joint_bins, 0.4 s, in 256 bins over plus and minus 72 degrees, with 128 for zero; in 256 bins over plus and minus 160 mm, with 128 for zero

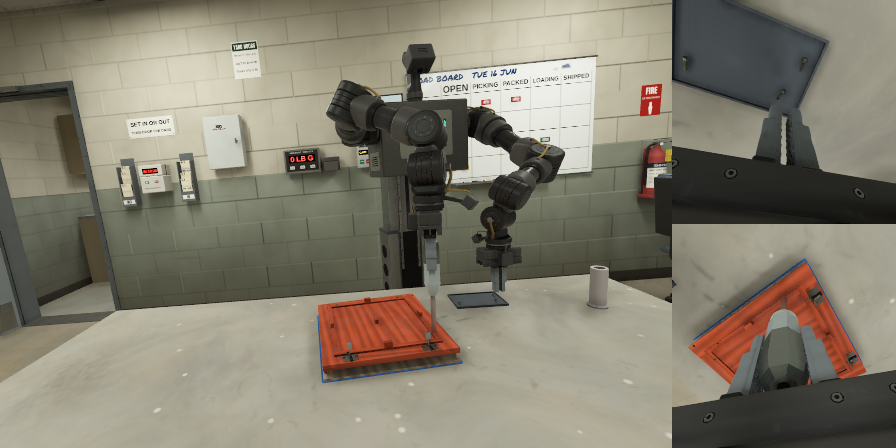R joints 95 20 -124 69 -61 16 79, 625 -257 209, 0 0 -100, 89 -46 0, 34. L joints 62 2 -93 69 -75 -24 147, 480 29 51, 0 0 -100, 13 99 0, 7. Torso joints 848. Base. Camera 1255 -586 428, -97 18 -16, 20 98 -9

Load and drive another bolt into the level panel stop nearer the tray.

132 130 130 132 125 128 129 56 127 125 120 122 137 131 97 20 128 128 128 128
